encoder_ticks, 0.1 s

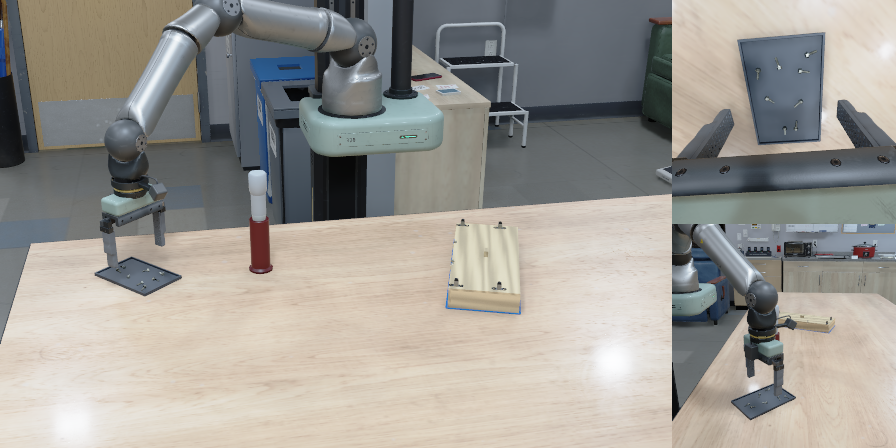R joints 63 68 24 64 -28 53 -79, 456 -514 59, 0 0 -100, 68 -73 0, 110. Torso joints 571. Base. Camera 2040 -420 771, -90 17 -39, 19 98 0
2767,2819,2319,2782,1731,2653,1151,110,571,0,0,2048

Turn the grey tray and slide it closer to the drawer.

2764,2834,2315,2772,1730,2648,1152,110,571,0,0,2048
